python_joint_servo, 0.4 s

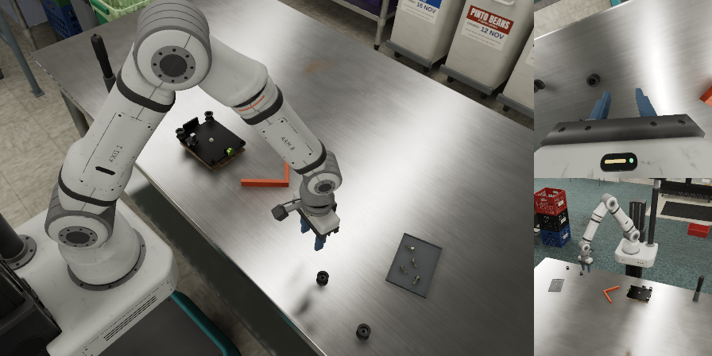R joints 38 29 119 1 32 -23, 418 -278 85, 0 1 -100, 27 96 1, 44. Torso joints 460. Base. Camera -43 -594 923, 47 46 -75, 70 -72 -1
arm.servo_j([0.663, 0.505, 2.079, 0.010, 0.562, -0.406])
arm.gripper.move(0.044)
torso.move(0.460)
base.move(0.000, 0.000, 0.000)

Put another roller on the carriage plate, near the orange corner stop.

arm.servo_j([0.803, 0.593, 2.023, -0.008, 0.527, -0.365])
base.move(0.000, 0.000, 0.001)
